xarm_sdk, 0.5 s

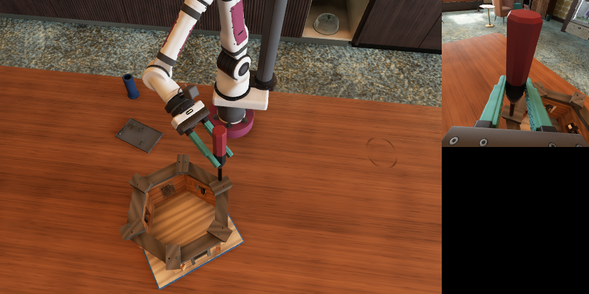R 349 5 314, 58 70 -42, 77 -64 0, 30. Camera 707 46 936, -53 -6 -85, -12 99 0
arm.set_servo_cartesian([348.7, 5.2, 314.4, 179.9, -65.2, 50.1])
arm.set_gripper_position(314)

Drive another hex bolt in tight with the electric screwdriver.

arm.set_servo_cartesian([348.3, 5.1, 309.7, 180.0, -65.2, 50.1])
arm.set_gripper_position(0)
